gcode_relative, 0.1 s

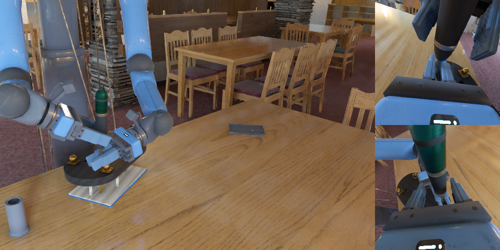R 525 -109 213, 9 85 -52, 99 -14 -7, 62. L 524 -133 138, 9 -96 -26, -99 -12 11, 14. Base. Camera 1292 -403 573, -74 55 -38, 58 81 3

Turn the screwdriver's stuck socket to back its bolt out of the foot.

T2 G91 G1 X0.8 Y0.2 Z0.0 A-0.1 B0.0 C2.3 S0.0
